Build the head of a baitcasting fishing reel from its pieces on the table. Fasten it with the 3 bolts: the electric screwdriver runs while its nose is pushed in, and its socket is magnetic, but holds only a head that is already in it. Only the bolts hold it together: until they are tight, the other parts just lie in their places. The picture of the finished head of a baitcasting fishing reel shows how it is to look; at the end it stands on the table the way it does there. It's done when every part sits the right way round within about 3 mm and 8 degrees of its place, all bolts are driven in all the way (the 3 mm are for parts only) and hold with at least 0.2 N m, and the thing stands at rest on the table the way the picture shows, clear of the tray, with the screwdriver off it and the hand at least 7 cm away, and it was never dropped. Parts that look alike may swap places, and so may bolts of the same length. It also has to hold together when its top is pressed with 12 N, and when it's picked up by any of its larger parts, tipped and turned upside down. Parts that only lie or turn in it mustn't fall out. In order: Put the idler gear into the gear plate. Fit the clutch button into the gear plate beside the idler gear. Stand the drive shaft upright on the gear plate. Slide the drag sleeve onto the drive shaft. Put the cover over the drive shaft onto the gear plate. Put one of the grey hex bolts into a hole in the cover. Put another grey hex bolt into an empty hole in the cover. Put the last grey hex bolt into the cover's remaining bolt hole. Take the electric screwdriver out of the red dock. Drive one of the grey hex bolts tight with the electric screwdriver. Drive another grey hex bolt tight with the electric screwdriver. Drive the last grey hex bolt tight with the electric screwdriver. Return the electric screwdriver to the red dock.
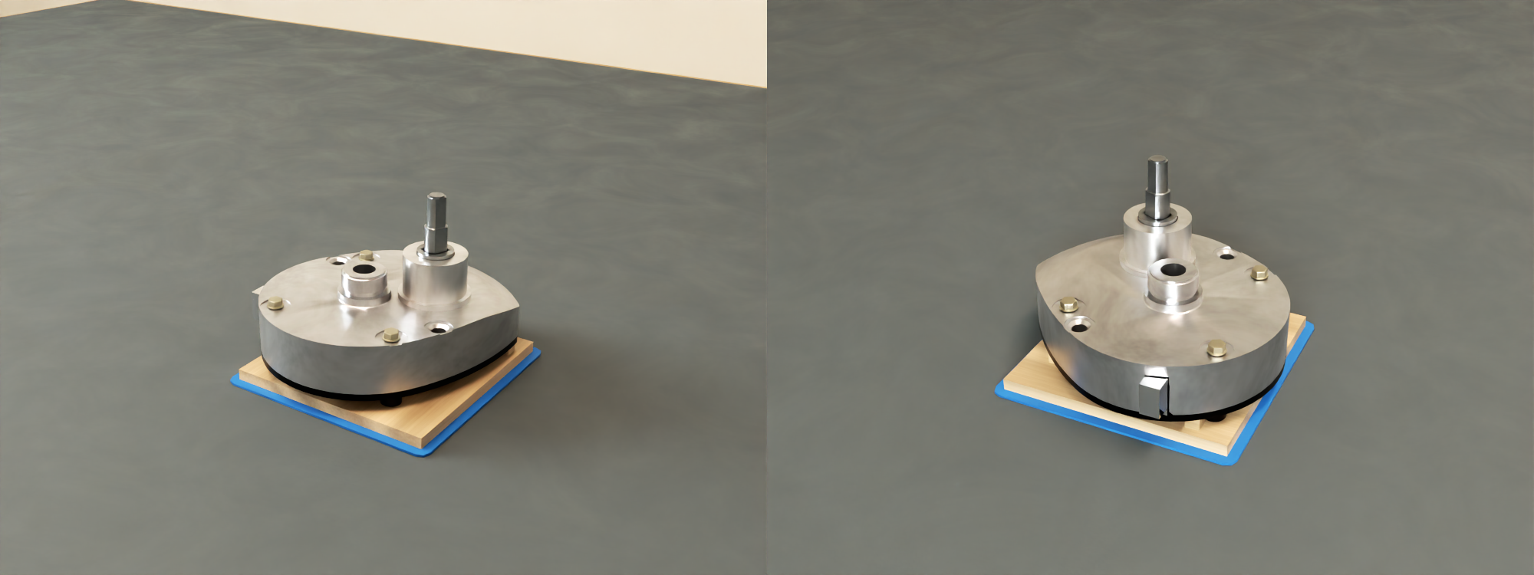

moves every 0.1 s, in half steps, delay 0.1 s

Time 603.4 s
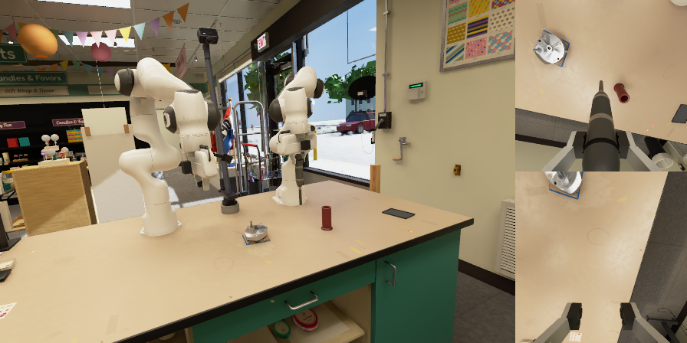C511 R453546453503600502551500414042e384451540 L533543518501600500581499558032e565454626

L400500498499542502500
L400502498502542501500
L400504498502542501500
L409510499500536500500
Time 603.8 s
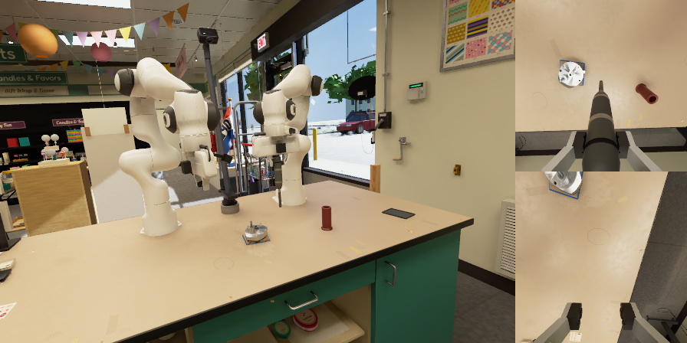C511 R453546453503600502551500414042e384451540 L514544517501600501594499534032e562453620

L425518500499530502500
L445528499499524502500
L465536498499516502500
L481542499500508500500
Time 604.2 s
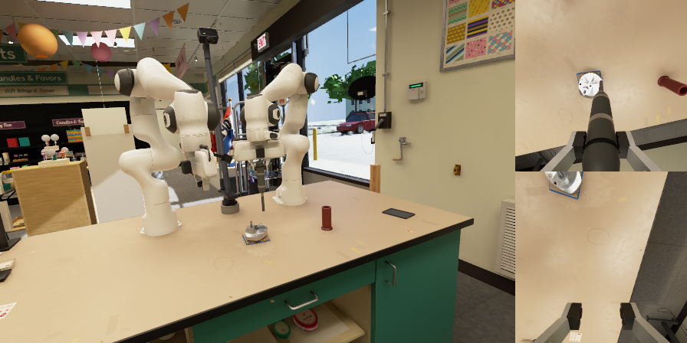C511 R453546453503600502551500414042e384451540 L496549517501600500600499509032e552451611

L494542498
L498534499
L500520500
L500508500
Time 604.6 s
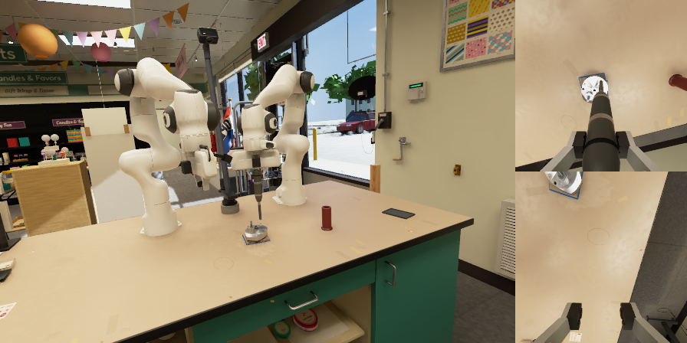C511 R453546453503600502551500414042e384451540 L494557517501600500600499507032e548451608

L500502500
hold
hold
hold
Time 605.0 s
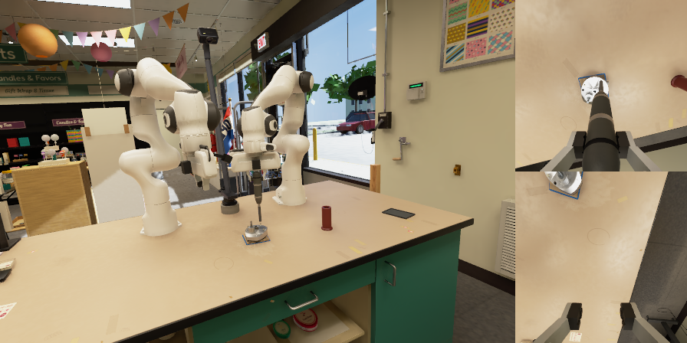C511 R453546453503600502551500414042e384451540 L494558517501600500600499507032e548451608

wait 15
L501502498
L501506498
L501510498
L499508497
L498508499
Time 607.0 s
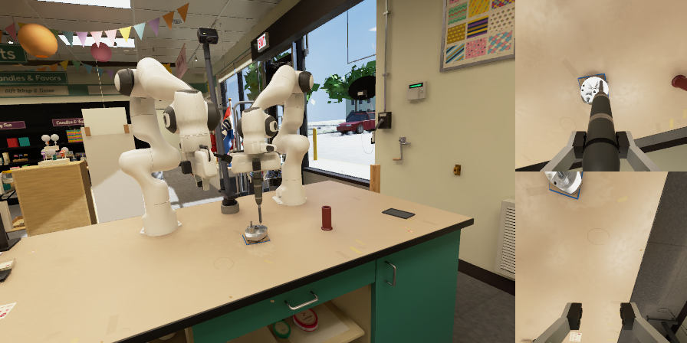C511 R453546453503600502551500414042e384451540 L495559517501600500600499507032e547451607

L498506499
L499506502
L500506500
L500508500
